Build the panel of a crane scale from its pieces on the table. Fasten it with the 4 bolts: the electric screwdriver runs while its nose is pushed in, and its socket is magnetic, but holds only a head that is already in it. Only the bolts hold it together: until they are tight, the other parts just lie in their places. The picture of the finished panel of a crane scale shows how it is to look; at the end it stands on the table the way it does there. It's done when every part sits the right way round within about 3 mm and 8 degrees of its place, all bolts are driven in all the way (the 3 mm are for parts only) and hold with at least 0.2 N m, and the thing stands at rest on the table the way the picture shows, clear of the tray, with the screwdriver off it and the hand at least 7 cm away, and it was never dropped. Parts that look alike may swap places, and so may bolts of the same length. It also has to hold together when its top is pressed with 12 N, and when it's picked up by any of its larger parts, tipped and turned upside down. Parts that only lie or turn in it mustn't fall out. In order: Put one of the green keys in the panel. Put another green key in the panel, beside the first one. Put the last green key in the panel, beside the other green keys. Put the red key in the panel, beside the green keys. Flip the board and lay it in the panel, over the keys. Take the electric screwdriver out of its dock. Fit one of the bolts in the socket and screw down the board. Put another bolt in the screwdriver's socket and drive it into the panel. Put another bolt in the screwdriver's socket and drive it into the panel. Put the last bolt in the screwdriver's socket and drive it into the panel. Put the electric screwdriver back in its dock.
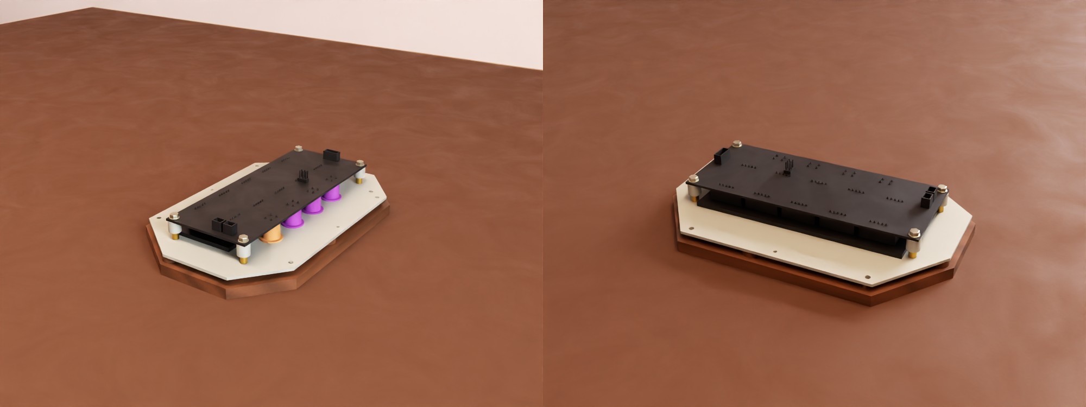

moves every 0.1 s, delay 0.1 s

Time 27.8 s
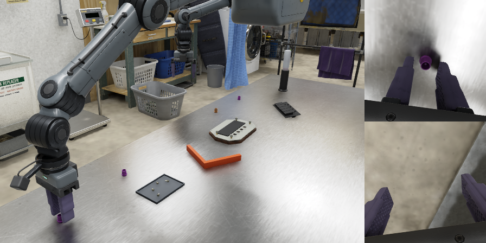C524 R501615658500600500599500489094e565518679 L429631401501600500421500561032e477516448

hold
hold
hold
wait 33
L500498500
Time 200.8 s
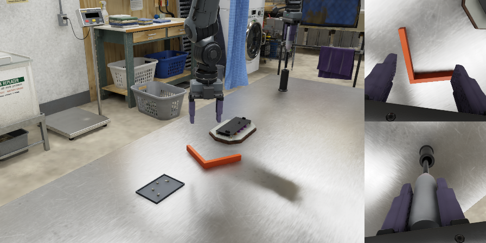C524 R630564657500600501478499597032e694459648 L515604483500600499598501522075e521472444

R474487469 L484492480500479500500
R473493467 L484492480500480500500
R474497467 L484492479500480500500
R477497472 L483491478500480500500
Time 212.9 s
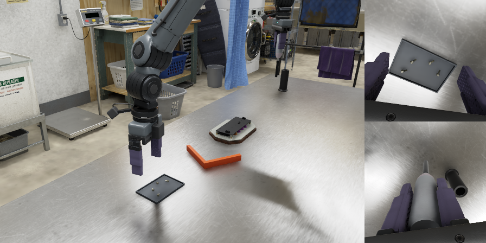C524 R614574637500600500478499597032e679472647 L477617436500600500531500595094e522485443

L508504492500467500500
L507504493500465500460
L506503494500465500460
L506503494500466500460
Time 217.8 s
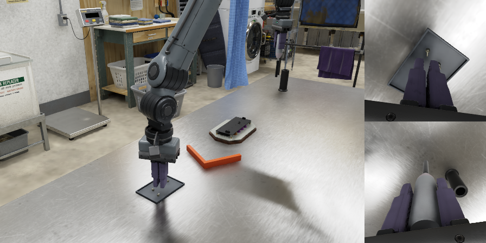C524 R614574637500600500478499597032e679472647 L485627428500600500403500525008e523492443

L501512499499507499500
L500512502500505500500
L501509500
L500505500
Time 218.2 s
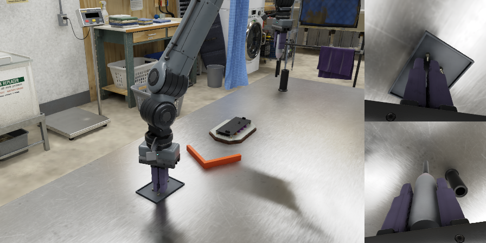C524 R614574637500600501478499597032e679472647 L485631428501600500405501532008e523497446

L499502500
L500502501
L501502501
hold
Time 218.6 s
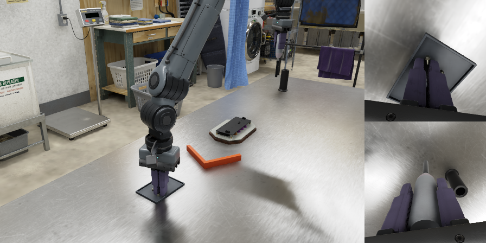C524 R614574637500600500478499597032e679472647 L485633428500600500405501532008e523498446

hold
L500501500500500500492
hold
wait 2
L501501500
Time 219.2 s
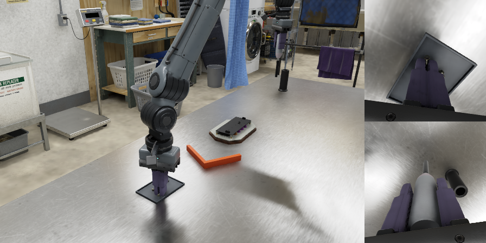C524 R614574637500600500478499597032e679472647 L485633428500600500405500532002e523498446

hold
hold
hold
hold
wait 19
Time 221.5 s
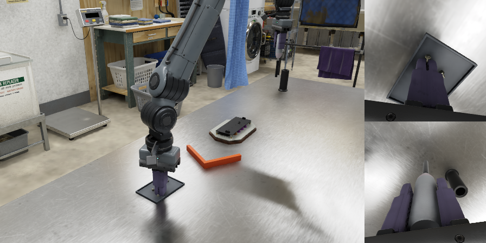C524 R614574637500600500478499597032e679472647 L485633428500600500405500532002e523498446

hold
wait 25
R500500499 L501497500500502500500
R499500497 L501486500500505499500
R497500494 L500477502501509498500
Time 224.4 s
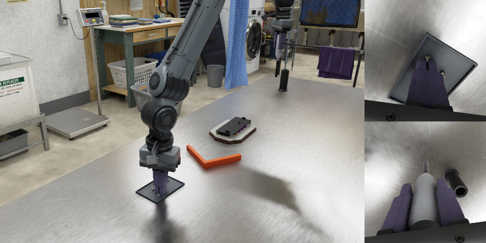C524 R614574637500600500478499597032e679472647 L486631428501600500406501534002e523495445

R496500492499500501500 L503473506503516497500
R496500492 L508476512504523496500
R497499491499500501500 L512482516505525496500
R495499489499500502500 L513486520506525496500
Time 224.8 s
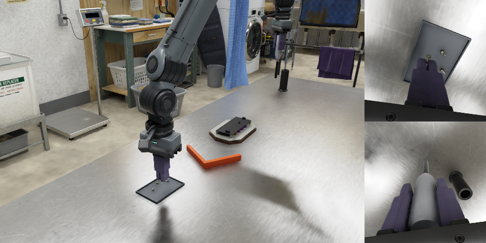C524 R613574633499600499478500597032e678473647 L488621431505600503419503558002e523484440

R495501488499500502500 L514487521506525496500
R494501487498500502500 L516489523506525497500
R493501486498500503500 L517492524507525498500
R494501485498500503500 L518494525507525497500
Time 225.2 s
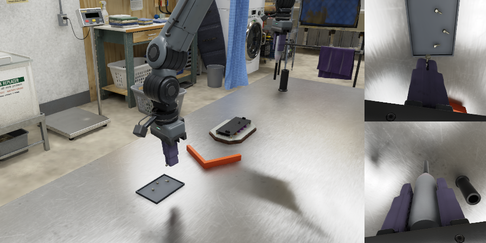C524 R610575628495600497478502597032e677475647 L494615441513599509447499585002e524479438

R495501484498500502500 L518495526508525497500
R494501485498500503500 L518495528508524498500
R494501486498500503500 L519496529509524499500
R495501486497500503500 L520497528509524499500
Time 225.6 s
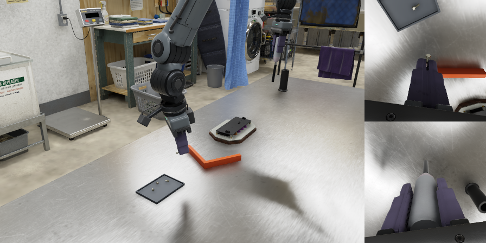C524 R608576621491599494478504597032e677477647 L502613453520597514482489598002e525477437

R495501486497500503500 L520497528510524499500
R495500486498500503500 L521497529510524500500
R494500485498500503500 L521498530510524500500
R494501485497500504500 L520499531511524500500
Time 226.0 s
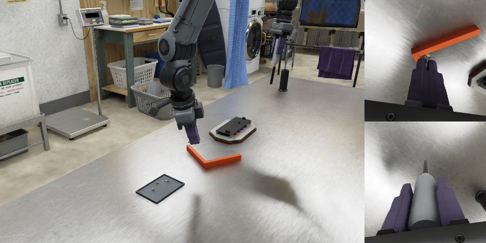C524 R605576613486599490477507597032e677479647 L512612468528594520523473594002e524478438

R494500486497500504500 L520500532512523501500
R495500486498500503500 L522500533512523501500
R494500485498500503500e498502499 L522500533512523501500
R494501486497500504500 L521501532513522501500
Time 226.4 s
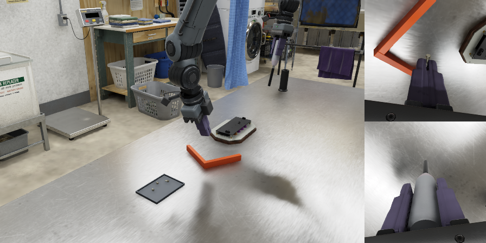C524 R603577608482597487477509597032e677481647 L520612480534591525551460576002e523480440

R493501487497500504500 L522502533513522502500
R495501485497500503500 L524502533513522503500
R494500485498500503500 L523501534514521503500
R494501485498500503500 L522502535514521503500
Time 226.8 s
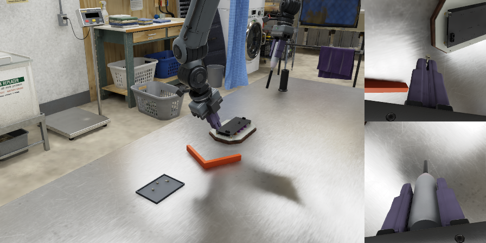C524 R600577601476596482476512596032e677483646 L531612497541586531576449541002e521485444

R494501485498500503500 L523502536515521503500
R494500486498500503500 L524502537515521503500
R494500486497500503500 L525504537515520504500
R495501486497500503500 L526505538516520504500e494516519
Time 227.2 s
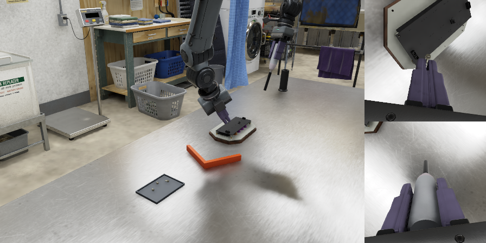C524 R598578594472594479476514596032e676486645 L542614513547581536586449503002e519492451

R495501485498500503500e496504499 L527504538516520504500
R495500485498500503500 L526502539517519505500
R494500488498500503500 L527503538517518505500
R496502488 L528504539517518505500
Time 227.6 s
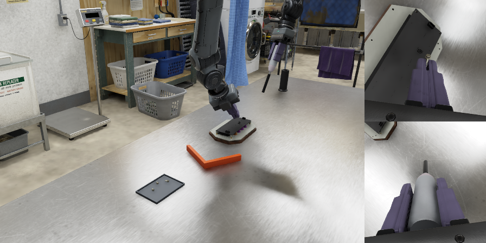C524 R596579588469592476475516596032e674489645 L552615529552575540585458469002e517499460

R496501489499500502500 L527505542517518506500
R496500490499500502500 L526505543517517506500
R497500492499500501500 L527506542517516505500
R497499492499500501500 L527506540516514505500
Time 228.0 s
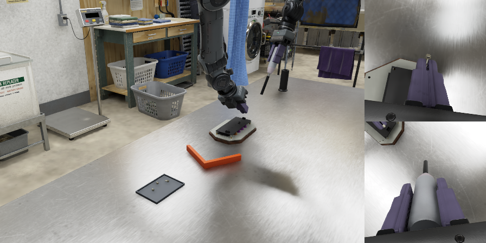C524 R594579583466591475475517595032e672491644 L564618547558569544575477438002e517509473

R497499492 L526506538514512505500
R497500493499500501500 L523505533512510505500e504515529
R497500494 L518505526509508504500
R498499496 L512503517506505502500
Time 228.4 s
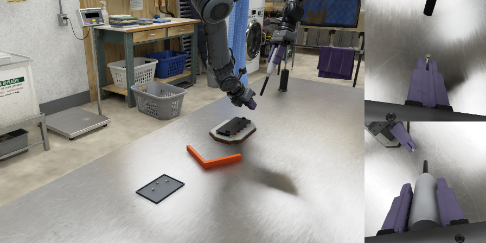C524 R593580580465590474475518595032e671492643 L575620563561564547563496423002e519516485

R499499497 L505501508
L501501502
L500500500500500500500
hold
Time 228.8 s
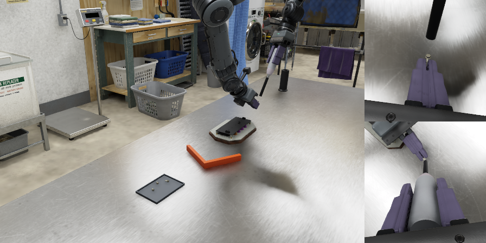C524 R592580579465590474475518595032e670493643 L577621566562563547561500421002e520517487

hold
L500500500
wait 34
L501497502
L503493505
L504491506
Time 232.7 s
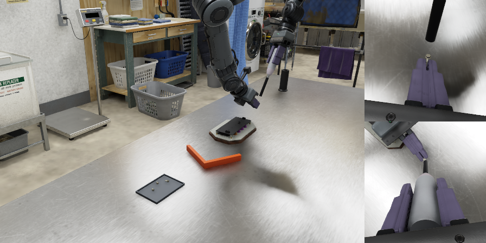C524 R592580579465590474475518595032e670493643 L578619568562563547561500421002e520517487

L503492505
L502494502
L501497501
hold
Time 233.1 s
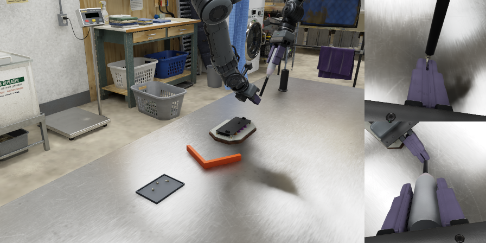C524 R592580579465590474475518595032e670493643 L579617569562563547561500421002e519516487

hold
L500499500
hold
L500500500
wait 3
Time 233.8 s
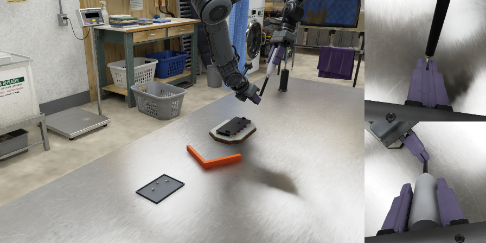C524 R592580579465590474475518595032e670493643 L579617569562563547561500421002e519516487

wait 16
L501499500
L501498500
L501498501
R500499500498503500500 L501498501
R500499501496510498500
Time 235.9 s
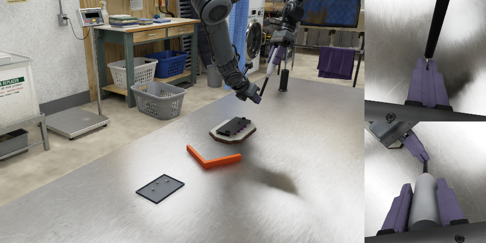C524 R592580579465590474477519595032e671493643 L579616569562563547561500421002e519516487

R500499500494515496500
R499499500494516495500
R499500501494516496500
R500500501493517496500 L499499500
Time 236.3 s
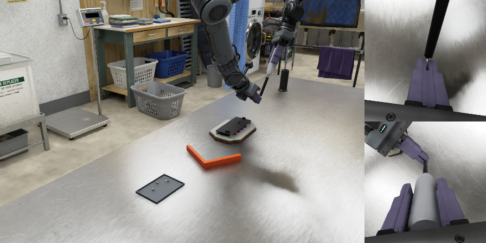C524 R592580580465590474504529596032e671495643 L579616569562563547561500421002e519515487

R500500501493517496500 L500499499
R499500500494516496500 L501500499
R499500500494516495500e499502499
R499500501494516496500 L502500500
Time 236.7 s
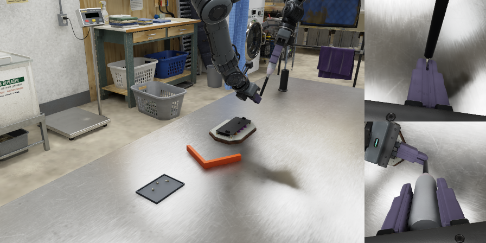C524 R592580580466590474530537588032e672497643 L579616568562563547561500421002e519515487

R500500501494516496500 L501500501
R500500501494517496500 L501500501
R499500501494517496500 L500500501
R500499501494516496500 L499499501
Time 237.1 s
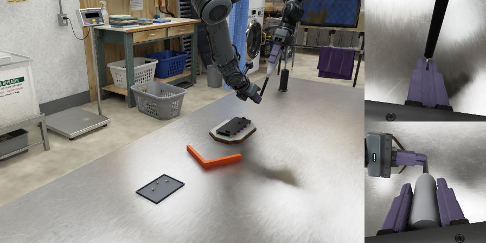C524 R592580580466590474554541573032e673499642 L579616569562563547561500421002e519516487

R500499500494516496500
R500500500494516496500
R500500501493516496500
R501500501493516496500 L500500500
